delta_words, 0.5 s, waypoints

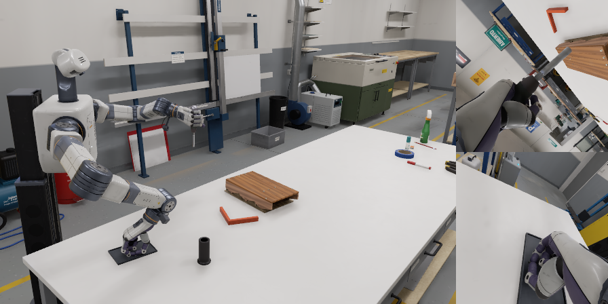R -307 819 1199, -2 99 -10, -93 -5 -36, 0, tips 18 40 104, 19 54 106, 7 44 71, -10 40 63, -21 40 57. L -89 470 1792, 94 9 33, -31 -19 93, 0, tips 35 -64 103, 20 -39 66, 5 -37 66, -9 -32 64, -22 -30 63. Base. Camera 815, 1 33 94, 100 -3 0

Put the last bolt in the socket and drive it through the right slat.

R down 2 near 1 ccw 1t501503499i500498499m500500494r500501495l500501496 L up 1 tipaway 0t500499500i501494493m500493493r499489491l500489484 B500500500
